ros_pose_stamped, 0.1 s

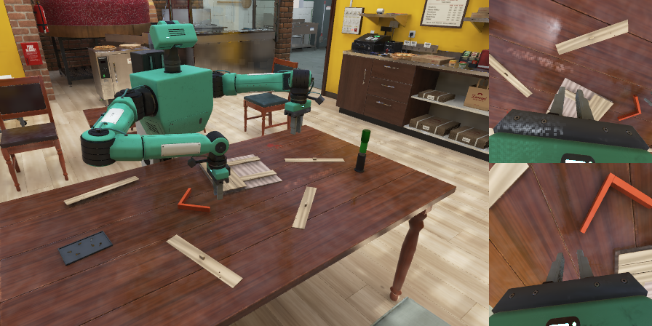R 531 -208 96, 0 0 -100, -90 43 0, 26. L 632 150 275, 0 0 -100, -12 -99 0, 22. Base. Camera 1271 -939 747, -57 69 -45, 76 65 1
right_pose: {position: {x: 0.5309, y: -0.2076, z: 0.0961}, orientation: {x: 0.534, y: -0.846, z: -0.002, w: 0.001}}
right_gripper: {position: 0.0257}
left_pose: {position: {x: 0.6319, y: 0.1500, z: 0.2749}, orientation: {x: 0.998, y: -0.061, z: 0.000, w: 0.001}}
left_gripper: {position: 0.0217}
base: {forward: 0.0000, left: 0.0000, turn_left: 0.000}

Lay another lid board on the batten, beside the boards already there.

right_pose: {position: {x: 0.5610, y: -0.2526, z: 0.0970}, orientation: {x: 0.391, y: -0.920, z: 0.001, w: -0.001}}
left_pose: {position: {x: 0.6320, y: 0.1501, z: 0.2748}, orientation: {x: 0.998, y: -0.062, z: -0.001, w: 0.001}}
base: {forward: 0.0001, left: 0.0001, turn_left: 0.000}
